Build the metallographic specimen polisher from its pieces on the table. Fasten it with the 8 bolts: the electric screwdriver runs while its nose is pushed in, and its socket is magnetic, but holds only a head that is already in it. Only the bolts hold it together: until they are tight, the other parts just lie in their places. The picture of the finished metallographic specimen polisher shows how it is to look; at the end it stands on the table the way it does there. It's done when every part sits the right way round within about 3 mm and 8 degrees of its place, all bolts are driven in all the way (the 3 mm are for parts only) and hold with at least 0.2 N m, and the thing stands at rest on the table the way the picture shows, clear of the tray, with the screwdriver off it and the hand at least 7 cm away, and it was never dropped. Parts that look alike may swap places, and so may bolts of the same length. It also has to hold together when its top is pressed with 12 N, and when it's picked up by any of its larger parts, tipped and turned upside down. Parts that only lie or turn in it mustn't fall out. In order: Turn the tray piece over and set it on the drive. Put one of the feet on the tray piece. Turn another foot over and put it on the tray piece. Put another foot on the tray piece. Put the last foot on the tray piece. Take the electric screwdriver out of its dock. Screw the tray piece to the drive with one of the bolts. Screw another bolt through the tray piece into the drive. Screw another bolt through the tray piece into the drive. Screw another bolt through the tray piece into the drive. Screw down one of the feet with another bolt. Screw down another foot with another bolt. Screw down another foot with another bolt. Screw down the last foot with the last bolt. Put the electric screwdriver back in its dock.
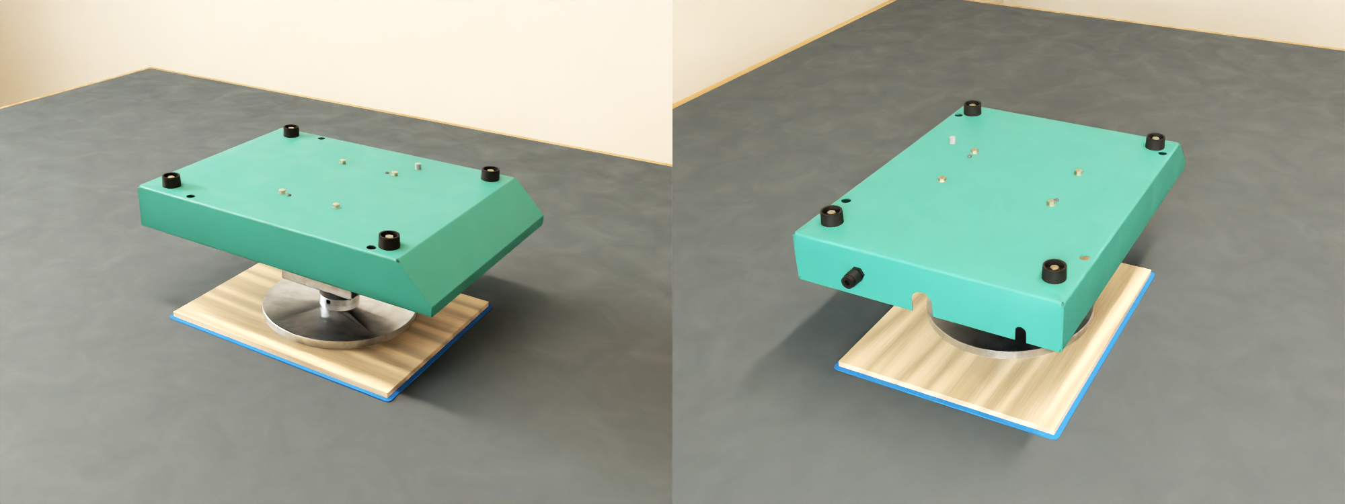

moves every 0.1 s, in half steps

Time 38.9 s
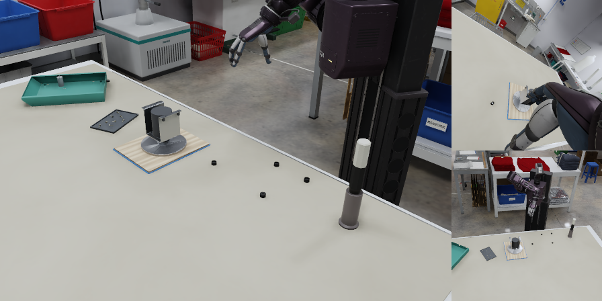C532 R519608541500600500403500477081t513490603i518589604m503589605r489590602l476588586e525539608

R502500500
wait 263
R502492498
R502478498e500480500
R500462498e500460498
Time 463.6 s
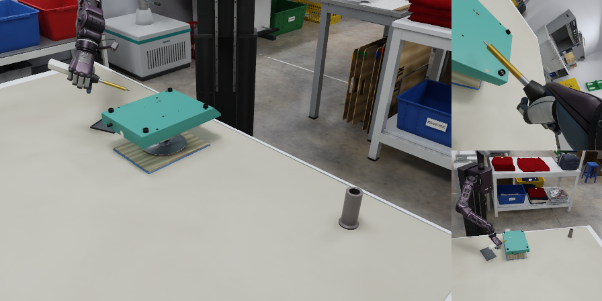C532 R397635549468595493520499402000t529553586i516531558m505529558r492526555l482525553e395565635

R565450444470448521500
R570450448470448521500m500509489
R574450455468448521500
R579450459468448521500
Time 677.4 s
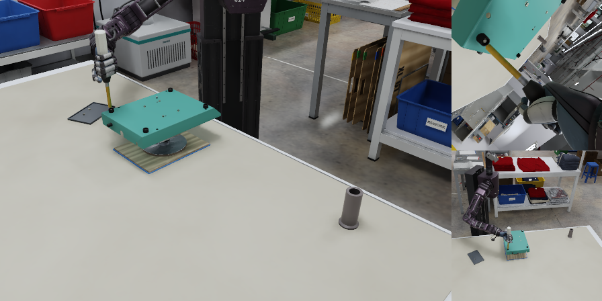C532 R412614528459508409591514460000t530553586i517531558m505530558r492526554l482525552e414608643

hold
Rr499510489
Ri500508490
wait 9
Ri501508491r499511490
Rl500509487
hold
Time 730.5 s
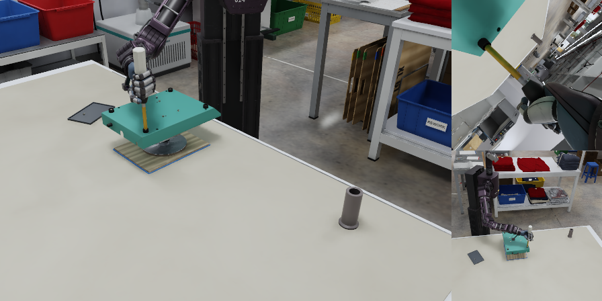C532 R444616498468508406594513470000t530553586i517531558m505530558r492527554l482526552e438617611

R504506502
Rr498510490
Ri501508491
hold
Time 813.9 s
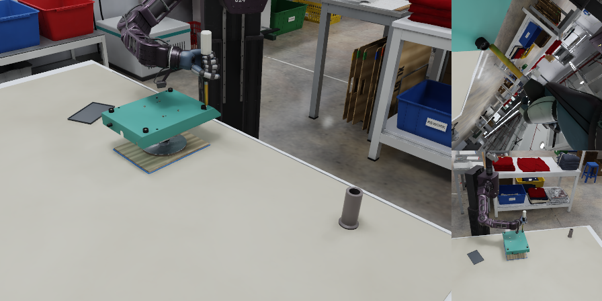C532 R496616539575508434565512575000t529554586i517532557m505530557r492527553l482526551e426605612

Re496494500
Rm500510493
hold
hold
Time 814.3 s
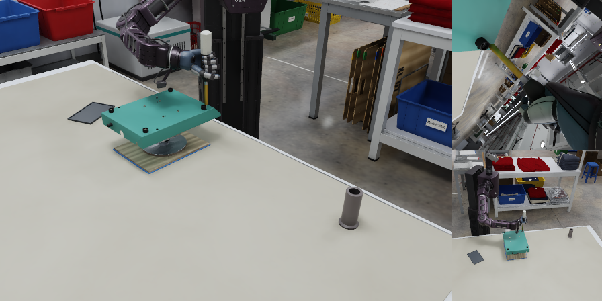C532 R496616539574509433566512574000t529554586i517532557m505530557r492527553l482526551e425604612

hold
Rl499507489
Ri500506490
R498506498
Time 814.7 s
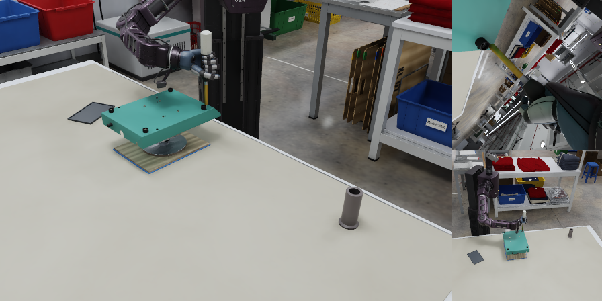C532 R496616539574509433566512574000t529554586i517532557m505530557r492527553l481526551e425604612

hold
hold
R498506498
hold
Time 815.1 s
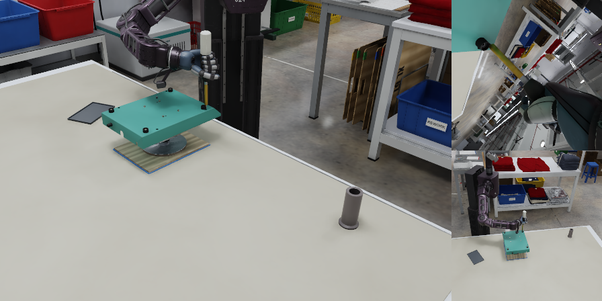C532 R496616539574509433566511574000t529554586i517532557m505530557r492527553l481526551e425604612

R500506496m499510493
Rl501508489
R502504498
hold
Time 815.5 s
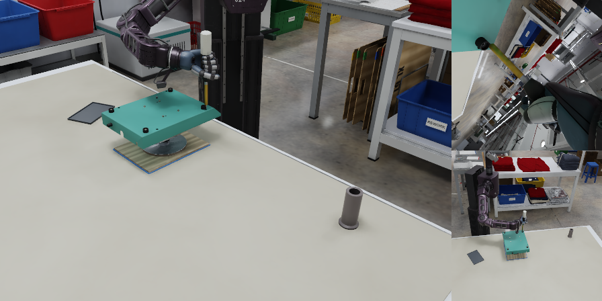C532 R496616539574509433566511574000t529554586i517532557m504530557r492527553l482526551e425604612

R502506500
R500506502
R498506502
R496506500r499511493
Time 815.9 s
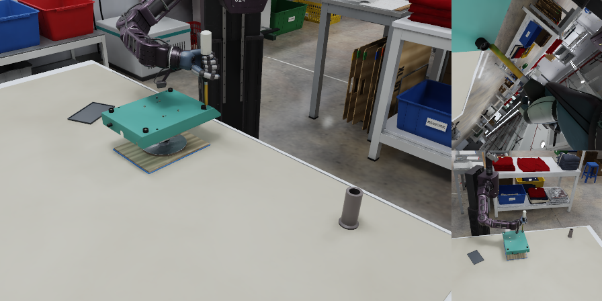C532 R496616539574509433566512574000t529554586i517532557m504530557r492527553l482526551e425604612

R496506498
R496506496
R497506494m500510493
R499506494
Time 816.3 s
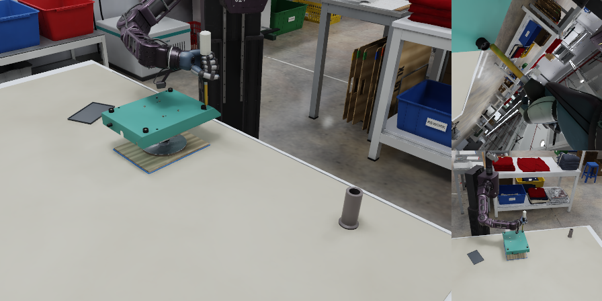C532 R496616539574509433566511574000t529554586i517532557m504530557r493527553l482526551e425605612

R504506496496498502500
R504504498
R504504502
R502506504l500508489
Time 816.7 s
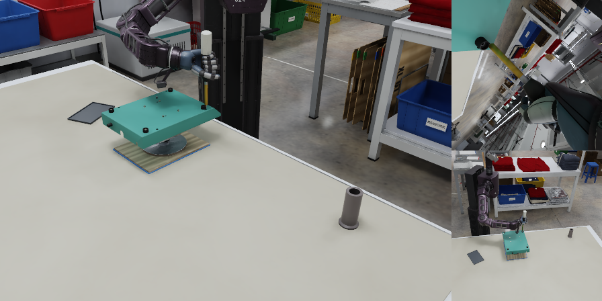C532 R496616539574509433566511575000t529554586i517532557m505530557r493527553l482526551e425604611

R498506504
R496506502
R498506500
R498506496
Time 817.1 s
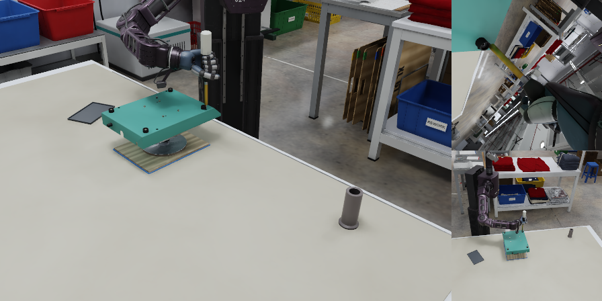C532 R496616539574508433566512575000t529554586i517532557m505530557r493527553l482526551e425604612

Rr498510492
hold
hold
hold
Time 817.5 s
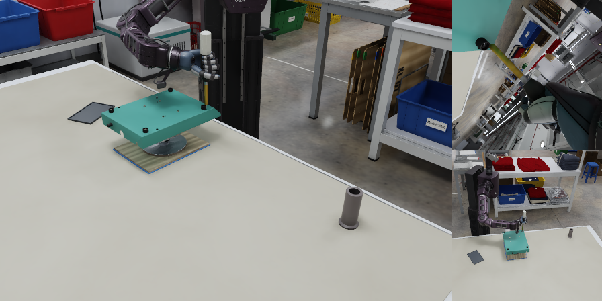C532 R496616539574509433566511575000t529554586i517532557m505530557r492527553l482526551e425604612

Rl499507489e496494498
hold
hold
hold
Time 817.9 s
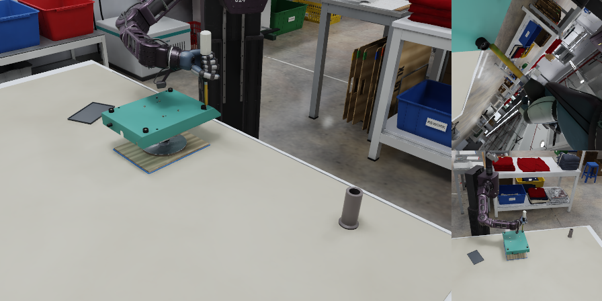C532 R496616539574509433566511574000t529554586i517532557m505530557r492527553l481526551e425604611

hold
Rr499511493
R500506498
R500506496l501508490
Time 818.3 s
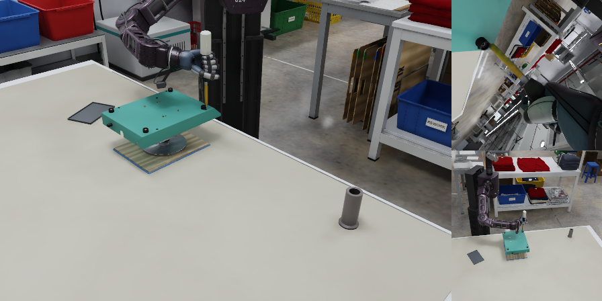C532 R496616539574509433566511574000t529554586i517532557m505530557r492527553l481526551e425604611

R498506496
R500506496
hold
R500506498
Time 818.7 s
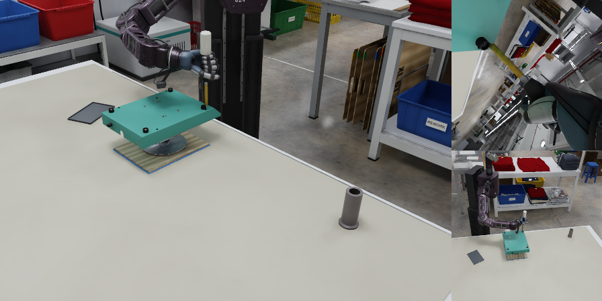C532 R496616538574509433566511574000t529554586i517532557m505530557r492527553l482526551e425604611

R500506500
hold
R498506500
R496506500
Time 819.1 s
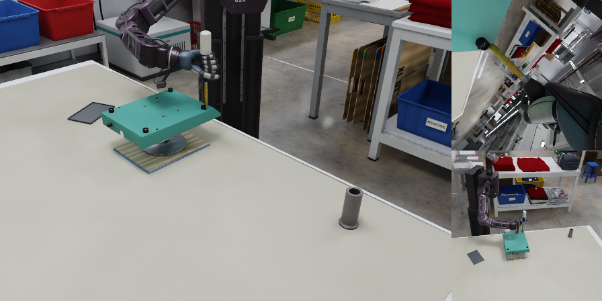C532 R496616539574509433566511574000t529554586i517532557m505530557r492527553l482526551e425603611

R496506498
R496508496m500510494
R497506494
R499506494
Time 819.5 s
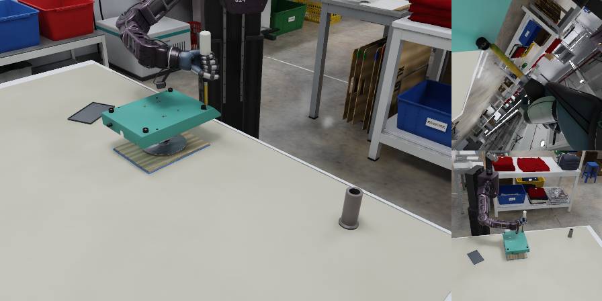C532 R496616538574509433566510574000t529554586i517532557m505530557r492527553l482526551e425604611

R502506496
R504506498
R504506500
R502506502
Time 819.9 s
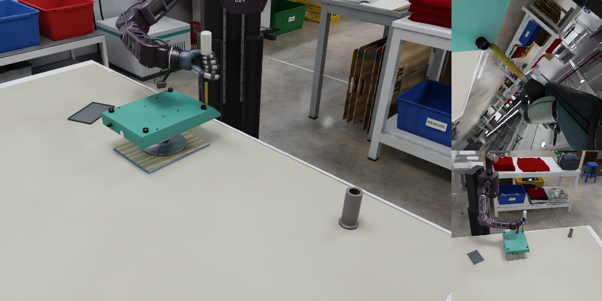C532 R496616539574509433566511574000t529554586i517532557m505530557r492527553l482526551e425604611

R498506504l500508489
R494506503m499510493
R494506499
R493506495
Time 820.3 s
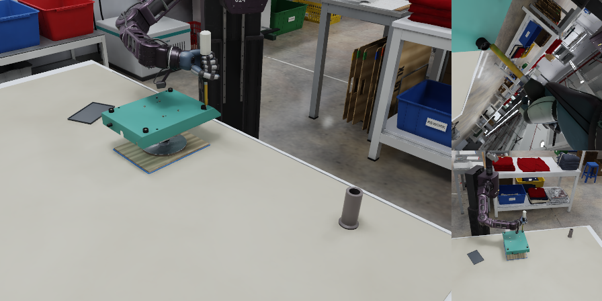C532 R496616539574508433566511574000t529554586i517532557m504530557r492527553l482526551e425604611

R495506492
R497506494
R500508498
R502508500
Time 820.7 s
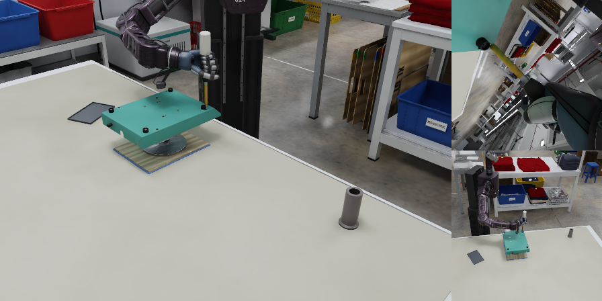C532 R496616538574509433566510574000t529554586i517532557m504530557r492527553l482526551e425604611

hold
hold
Rm500510493l499508490
hold
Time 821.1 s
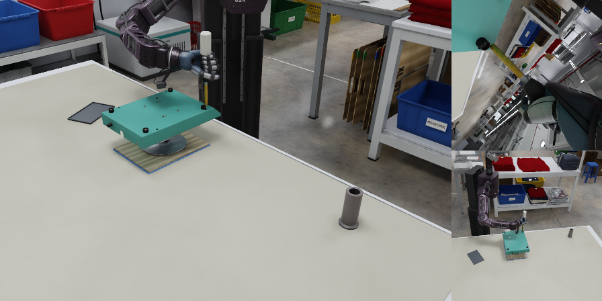C532 R496616539574509433566511574000t529554586i517532557m504530557r492527553l481526551e425604611

Ri500506489
hold
R498506498
hold
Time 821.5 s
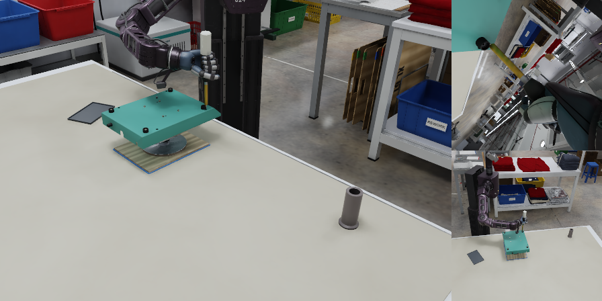C532 R496616539574509433566511574000t529554586i517532557m505530557r492527553l481526551e425604611

Rr498510492
hold
R500506496l500508489
hold
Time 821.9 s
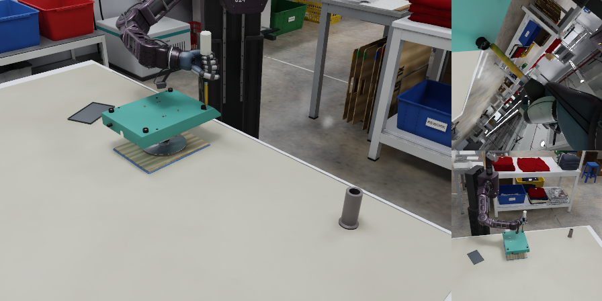C532 R496616538574509433566511574000t529554586i517532557m505530557r492527553l481526551e425604611

hold
hold
R498506498i500506490
hold
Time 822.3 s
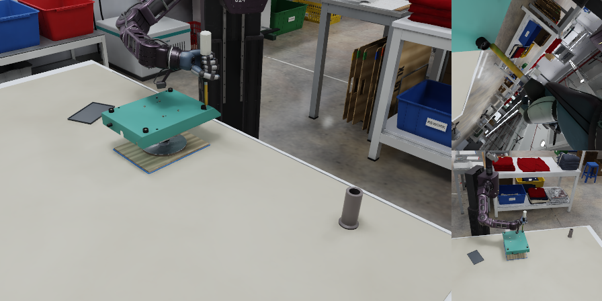C532 R496616538574509433566511574000t529554586i517532557m505530557r492527553l481526551e425604611

R496506496r499511493
hold
R497506494
R499508494
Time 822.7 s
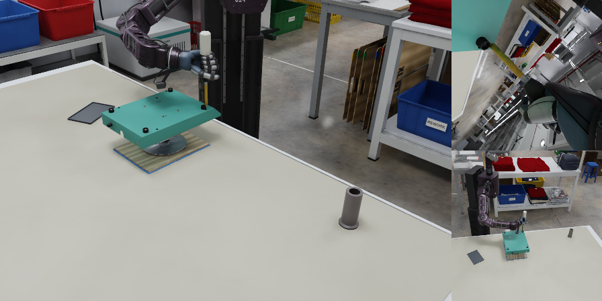C532 R496616538574509433566510574000t529554586i517532557m505530557r492527553l481526551e425604611

R501506494l501508490
R504506496
R502506500
R500506502
